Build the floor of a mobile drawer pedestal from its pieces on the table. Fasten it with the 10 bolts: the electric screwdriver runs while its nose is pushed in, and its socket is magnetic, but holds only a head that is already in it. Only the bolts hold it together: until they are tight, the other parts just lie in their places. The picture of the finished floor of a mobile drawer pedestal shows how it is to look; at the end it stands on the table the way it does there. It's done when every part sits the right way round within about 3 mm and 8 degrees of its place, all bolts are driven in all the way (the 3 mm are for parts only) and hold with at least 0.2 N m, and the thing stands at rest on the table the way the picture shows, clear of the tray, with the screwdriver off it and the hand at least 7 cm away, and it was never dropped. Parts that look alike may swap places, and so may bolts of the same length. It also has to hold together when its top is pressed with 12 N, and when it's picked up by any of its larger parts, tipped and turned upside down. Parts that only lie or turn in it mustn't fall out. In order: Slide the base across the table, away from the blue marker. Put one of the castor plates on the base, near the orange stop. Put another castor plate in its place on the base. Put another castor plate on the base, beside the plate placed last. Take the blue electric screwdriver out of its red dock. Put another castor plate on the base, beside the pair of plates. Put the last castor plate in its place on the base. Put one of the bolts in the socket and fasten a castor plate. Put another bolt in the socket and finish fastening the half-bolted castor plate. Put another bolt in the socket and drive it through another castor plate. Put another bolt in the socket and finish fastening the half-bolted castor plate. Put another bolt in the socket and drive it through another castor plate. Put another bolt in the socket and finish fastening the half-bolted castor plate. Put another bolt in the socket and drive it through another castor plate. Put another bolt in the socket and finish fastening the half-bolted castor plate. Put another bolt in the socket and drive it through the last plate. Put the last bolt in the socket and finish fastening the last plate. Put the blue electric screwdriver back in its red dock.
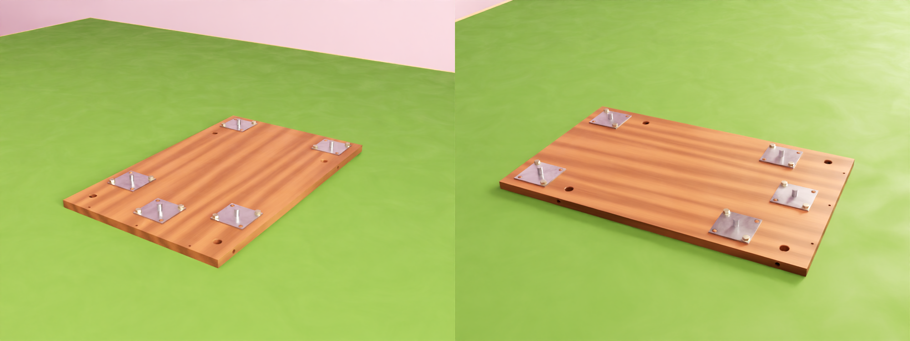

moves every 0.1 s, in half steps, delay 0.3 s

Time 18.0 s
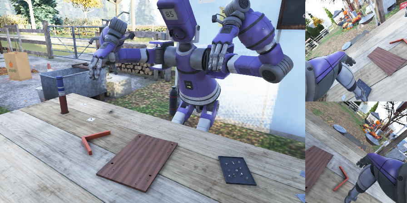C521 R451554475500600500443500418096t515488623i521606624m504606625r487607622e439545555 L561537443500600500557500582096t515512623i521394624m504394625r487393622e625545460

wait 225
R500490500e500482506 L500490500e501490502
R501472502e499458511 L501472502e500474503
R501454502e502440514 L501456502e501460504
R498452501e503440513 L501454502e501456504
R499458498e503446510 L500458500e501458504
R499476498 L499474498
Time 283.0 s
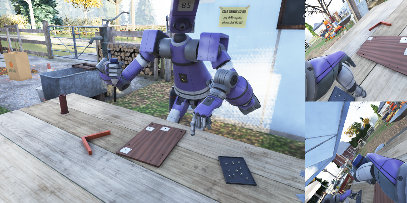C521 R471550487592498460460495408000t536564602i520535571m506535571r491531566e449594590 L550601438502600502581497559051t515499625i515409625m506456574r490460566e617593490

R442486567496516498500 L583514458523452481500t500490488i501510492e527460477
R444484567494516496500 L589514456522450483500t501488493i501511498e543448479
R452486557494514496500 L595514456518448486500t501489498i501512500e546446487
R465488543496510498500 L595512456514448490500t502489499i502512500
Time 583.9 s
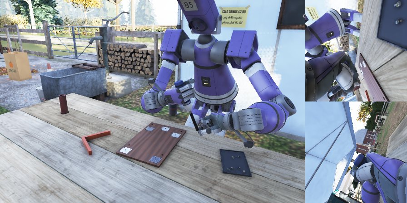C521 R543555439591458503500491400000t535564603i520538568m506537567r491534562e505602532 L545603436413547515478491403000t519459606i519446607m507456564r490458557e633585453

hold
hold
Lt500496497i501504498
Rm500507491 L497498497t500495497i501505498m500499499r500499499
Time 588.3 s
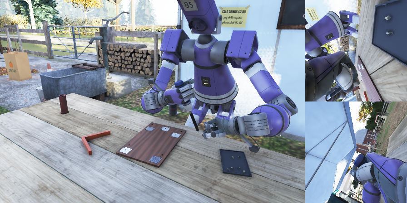C521 R543555439590458503500491400000t535564603i520538568m505537567r491534561e505602532 L550606435413546515478491403000t517458606i519448607m507456567r490459560e635586454

Lr500500501
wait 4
Ri502507491m500507491
hold
hold
Rt499501499
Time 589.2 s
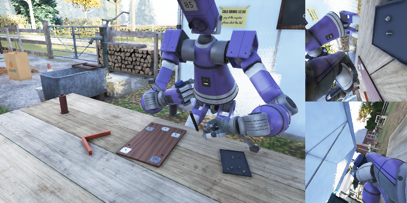C521 R543555439590458503500491400000t535564603i520538568m506537567r491534561e505602532 L550606435413546515478491403000t517458606i519448607m507456568r490459561e635586454

Rm499507491
Ri501507490
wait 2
Rr498510493
hold
Ri500507490
hold
Rm500507491
Rr500510493
hold
R499498504i501507490m501507491 Lt501500500i500499500m500500501r500500501
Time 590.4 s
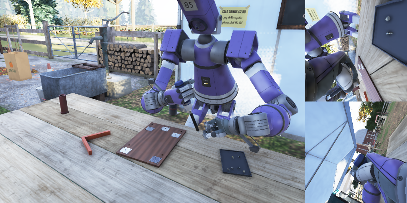C521 R543555439590458503500491400000t535564602i520538568m505537567r490534562e505602532 L550606435413546515478491403000t517458606i519448607m507456568r490459561e635586454

R496500507500500503500r499510492 L503500500t501501500m499500502r500501503
R487506521501502507500 L506500500t500508501i499492501r500501505
R479512538503502514500 L508500500t500509501i499492501m500500502
R466518562504502518500 L514498497499502496500m500500502
R456522581504504524500 L520498494497506492500m500500502
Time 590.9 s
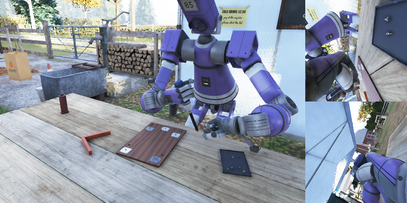C521 R542555440591458503500491400000t535564602i520538568m506537567r490534562e505602533 L550606435413546515478491403000t518459606i519447607m506456569r490459563e635586454

R449530593504504527500 L524498490493512482500t500501500m500500502
R446532596506504528500 L527496487489518472500m500500502
R448532595504502527500 L531494486483522460500m500500502e482456462
R449530593504502527500i502507490 L532494484479528453500m500500502e479438453
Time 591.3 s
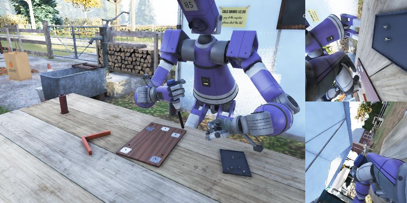C521 R535560454596472499497495400000t535564602i520538568m506537567r490534562e496603546 L554607434415550517475491404004t518467607i518439608m506456572r490460566e636584454

R455530582504502521500 L534498483477530449500e476428451
R459532569503502517500 L535502482476532448500e470426456
R466532551 L538506482473532448500e470432465
R476530533500498506500i501507490 L538512482470532451500e470438470
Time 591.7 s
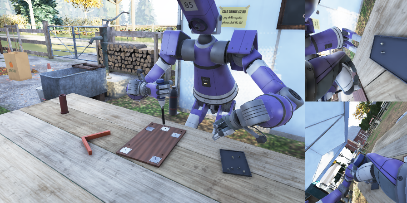C521 R525567473599489495495498400000t535564602i520538568m506537567r490534562e486600567 L561606431437574522456489411004t518467607i518439608m506457574r490460566e633576446

R486526517m499507491 L540518483469532452500e473444476
R492518509r500510492 L541520484472530455500e475448480
R496510504 L537518489477526463500e479460487
R499506501 L530518490480522472500e484474493
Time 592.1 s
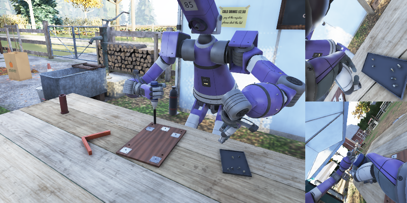C521 R519574482600495495495499400000t535564602i520538568m506537567r490534562e485597580 L570609427472595516433493426004t518467607i518439608m506457574r490460566e627562439

L520512494487514482500
Rr499510492 L510508496493508490500e493488496
hold
L500500500
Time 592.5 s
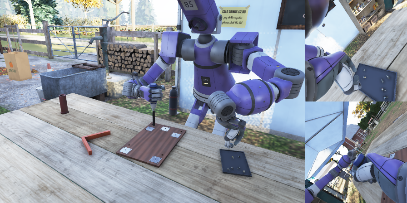C521 R518576483600495495495499400000t535564602i520538568m505537567r491534562e486598581 L578613424498600502420499440004t518467607i518439608m506457574r490460566e623553436

Ri500507490m500507492
hold
hold
hold
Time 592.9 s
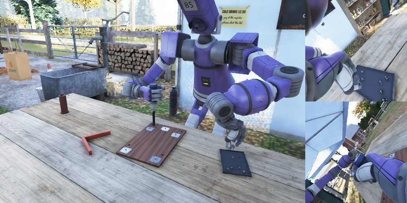C521 R518576483600495495495499400000t535564602i520538568m505537567r491534562e486598581 L579613423500600500419500441004t518467607i518439608m506457574r490460566e622552435

hold
Rm501507491
hold
hold
Ri501507490
Rm500507491
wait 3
Rr499510492
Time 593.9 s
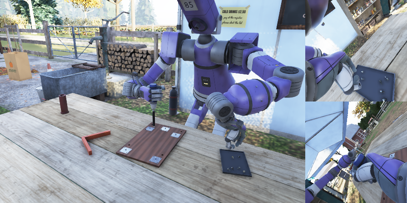C521 R518576483600495495495499400000t535564602i520538568m506537567r491534562e486598581 L579613424500600501419500441004t518467607i518439608m506457574r490460566e622552435

hold
R499500499
hold
R500502497i502506490
R500504497
R500504500
R500504500m499507491
R500504500
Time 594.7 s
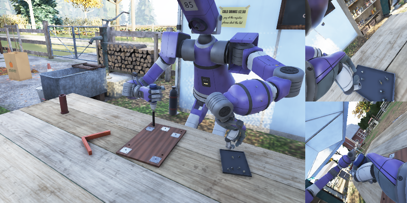C521 R518577483600495495495499400000t535564602i520538568m506537567r491534562e486598580 L579613424500600501419500441004t518467607i518439608m506457574r490460566e622552435

R500504500i501507490
R500504500
R500504500m500507491
R500504500
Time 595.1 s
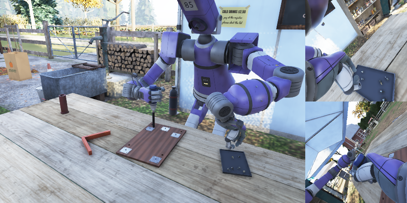C521 R518578483600495495495499400000t535564602i521538568m505537567r491534561e486598580 L579613424500600501419500441004t518467607i518439608m506457574r490460566e622552435

R500504500i500507490
R500504500
R500498500
hold
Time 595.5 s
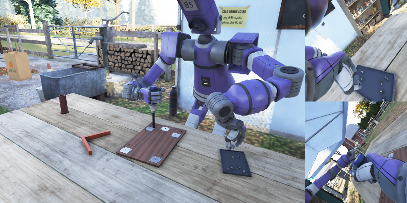C521 R518579483600495495495499400000t535564602i520538568m505537567r491534561e486599580 L579613424500600501419500441004t518467607i518439608m506457574r490460566e622552435

hold
hold
hold
hold
hold
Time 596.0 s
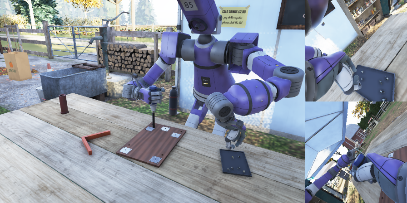C521 R518579483600495495495499400000t535564602i520538568m505537567r491534561e486599580 L579613424500600501419500441004t518467607i518439608m506457574r490460566e622552435

R500500500i501507490
R500506500
R500514500
R500520500m501507491
hold
R497514500
Rm500507491
hold
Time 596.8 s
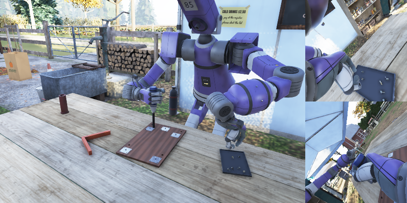C521 R518580483600496495495499400000t535564602i520538568m506537567r491534562e487599580 L579613424500600501419500441004t518467607i518439608m506457574r490460566e622552435

R499512499
R499510499m499507491
hold
hold
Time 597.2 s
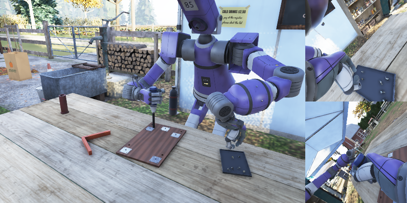C521 R518580483600497495495499400000t535564602i520538568m506537567r491534562e487599580 L579613424500600501419500441004t518467607i518439608m506457574r490460566e622552435

hold
R497510500
R497512500
hold
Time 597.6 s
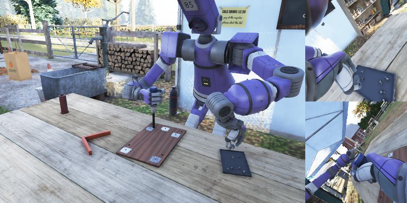C521 R518580483600497495495499400000t535564602i520538568m505537567r491534562e487599580 L579613424500600501419500441004t518467607i518439608m506457574r490460566e622552435

hold
Rr498510492
hold
hold
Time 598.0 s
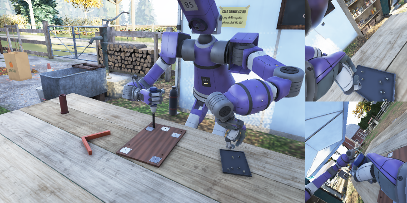C521 R518580483600497495495499400000t535564602i520538568m505537567r491534562e487599581 L579613424500600501419500441004t518467607i518439608m506457574r490460566e622552435

hold
Rr499510492
hold
hold
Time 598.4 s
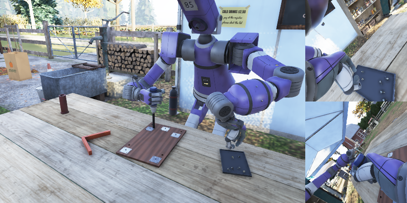C521 R518580483600497495495499400000t535564602i520538568m505537567r490534562e487599581 L579613424500600501419500441004t518467607i518439608m506457574r490460566e622552435

R497512497
hold
Rr499510492
R496510499i501507490
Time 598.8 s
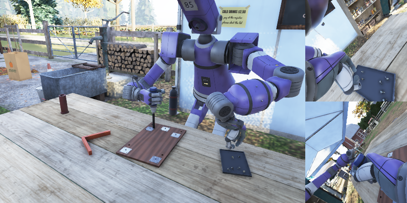C521 R518581483600496495495499400000t535564602i520538568m505537567r490534562e487599581 L579613424500600501419500441004t518467607i518439608m506457574r490460566e622552435

hold
hold
Ri501507490
hold
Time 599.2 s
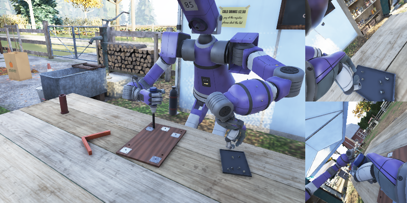C521 R518581483600497495495499400000t535564602i520538567m505537567r490534561e487599580 L579613424500600501419500441004t518467607i518439608m506457574r490460566e622552435

hold
Re548536483
hold
hold
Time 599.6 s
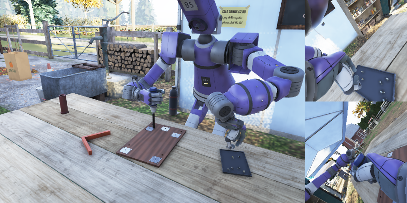C521 R518581483600496495495499400000t535564602i520538567m505537567r490534561e487599580 L579613424500600501419500441004t518467607i518439608m506457574r490460566e622552435

hold
hold
hold
hold
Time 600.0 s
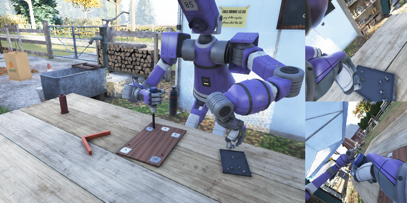C521 R518581483600497495495499400000t535564602i520538567m505537567r490534561e492603578 L579613424500600501419500441004t518467607i518439608m506457574r490460566e622552435

hold
Rr500510493
Ri501507491m500507492
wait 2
Rr499510492
hold
Ri500507490
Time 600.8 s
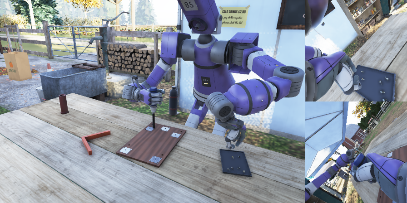C521 R518581483600497495495499400000t535564602i520538568m506537567r491534562e492603578 L579613424500600501419500441004t518467607i518439608m506457574r490460566e622552435

hold
hold
Rr498510492
hold
hold
Rm500507491
hold
hold
hold
hold
hold
Rr499510492
hold
hold
hold
Rm499507491
Ri501507490
hold
hold
hold
hold
Rm500507491r499510491
hold
hold
hold
hold
hold
hold
hold
hold
hold
Rr500510492
hold
hold
hold
Rr499510492
hold
hold
hold
hold
Rr498510492
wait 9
Rr499510492
hold
hold
hold
hold
hold
Ri500507490
R500510497500500500500
R508510494503500506500 L499506499
R521512490506500514500 L500514500501498499500e493496499
R537516483511500525500 L500530500501498496500e486494497
R545524480513500533500r500510492 L499540499503498494500e479498496
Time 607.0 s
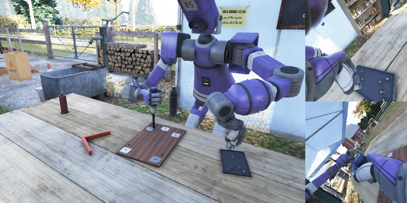C521 R518581483600497495495499400000t535564602i520538568m505537567r490534562e492603578 L579613424500600501419500441004t518467607i518439608m506457574r490460566e622552435

R548530480513500535500 L500542500503496494500e477504497
R544530482513500533500 L500536500503496497500
R538524484511500528500i501507490 L501530499501498499500
R528518489509500520500 L501524499
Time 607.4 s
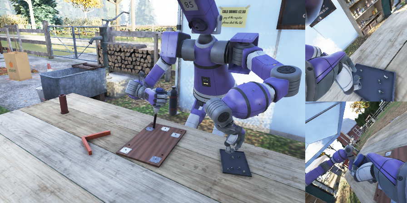C521 R525584480599514495494505400000t535564602i520538568m505537567r491534562e488601577 L579619424503600502420503440004t518467607i518439608m506457574r490460566e620551435

R520504491r499510492 L500514500
R511492494 L499510501
R507478499497500497500
R504474499497500497500 L500502500
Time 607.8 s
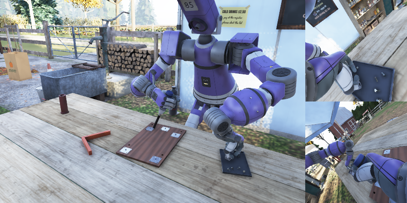C521 R533589477594533497493512401000t535564602i520538568m505537567r491534562e484598572 L580625423504600503421505439004t518467607i518439608m506457574r490460566e617553435

R501482499
hold
Rm500507490r499510492
hold
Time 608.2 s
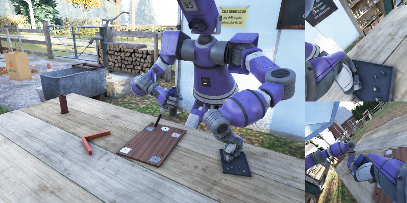C521 R535586476594533497493511401000t535564602i520538568m505537567r491534562e484598570 L579626424504600503421505439004t518467607i518439608m506457574r490460566e617554435

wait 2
Rm500507491 L500502500t500500499
hold
L500504500
hold
Lt500500501
hold
Ri502507490 L500504500
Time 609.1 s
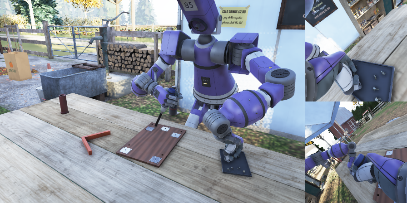C521 R535585476595532497493511401000t535564602i520538568m505537567r491534562e484598570 L579627424504600503421505439004t518467606i518439608m506457574r490460566e617554435

Lt500499501i500502500
Lt500499500i500502499
Lt500497499i500504498m500500497r500500498
L501504501t500496498r500500497
Ri501507490 Lt500498499i500502499m500500497
Lt500498500i500502500m500500497r500500497
L500502500m500500497r500500497
Lm500500497
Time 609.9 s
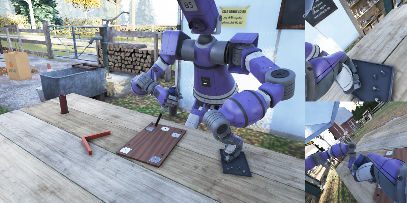C521 R535585476595532497493511401000t535564602i520538568m505537567r491534562e484598570 L579627424504600503421505439000t518463604i519443606m506457571r490459564e617554435

L500504500t500498500i500502500m500500497r500499497
Lm500500497
Ri500507490 Lm500500497r500499497
Lt500499500i500501500m500499498r500499498
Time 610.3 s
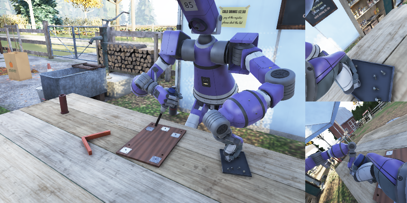C521 R535585476595532497493511401000t535564602i520538568m505537567r491534562e484598570 L579627424504600503421505439000t518462604i519444606m507457568r490459560e617554435

Rr498510492 Lt500499500i500501500m500499498
Rm500507492
Lt500499500i500502500
Rr499510492
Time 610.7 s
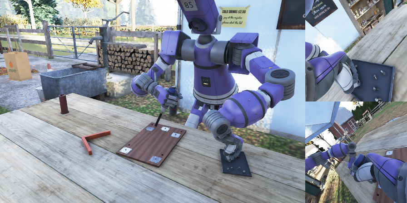C521 R535585476595532497493511401000t535564602i520538568m505537567r491534562e484598570 L579627424504600503421505439000t518460604i519446606m507456565r490458557e617554435

hold
Ri501507490 Lt500499500
hold
Rr500510492
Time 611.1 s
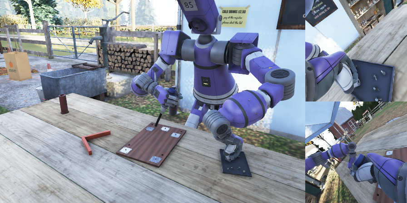C521 R535585476595532497493511401000t535564602i520538568m505537567r490534562e484598570 L579627424504600503421505439000t518460604i519446606m507456564r490458557e617554435

hold
Le513568521
hold
Lt500498500
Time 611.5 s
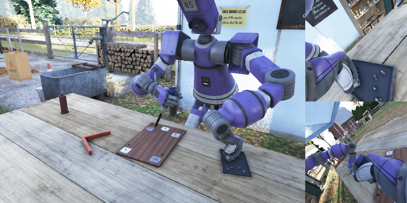C521 R535585476595532497493511401000t535564602i520538568m505537567r490534562e484598570 L579627424504600503421505439000t518460604i519446606m507456564r490458557e617554435

Ri502506490
hold
hold
Li500502500
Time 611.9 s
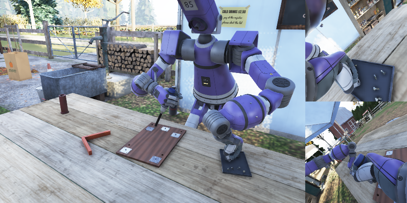C521 R535585476595532497493511401000t535564602i520538568m505537567r491534562e484598570 L579627424504600503421505439000t518460605i519446606m507456564r490458557e618563438

hold
Ri501507490
hold
hold
R500498500
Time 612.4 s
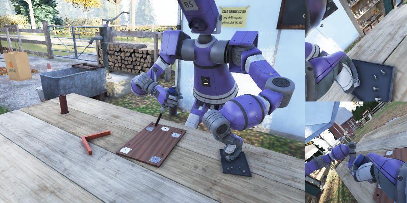C521 R535585476595532497493511401000t535564602i521538568m505537567r491534562e484598570 L579627424504600503421505439000t518460605i519447606m507456564r490458557e618563438

R500496497500500500500r499510492 L501502499
R500488489500500494500i500507490 L500496500e500488494
R500482483497500489500 L500488500t500497499
R500472475494498483500 L499476501499498501500i500503499e507472493
R501466467491498477500 L497466503497498506500e514464491
R501460462491498475500 L489462506490494516500e528454491
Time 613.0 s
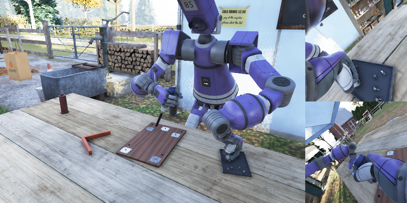C521 R535584475595530497493511401000t535564602i520538568m505537567r491534562e484598569 L579627424504600503421505439000t518460605i519447607m507456564r490458557e618562438

R501460459491498472500 L480462511484486527500i501503498
R501458459491498472500 L470458518482478538500t501496498e561466504
R503460460493498470500m501507491 L463458523483472548500
R503456460491498472500 L455460523493468552500
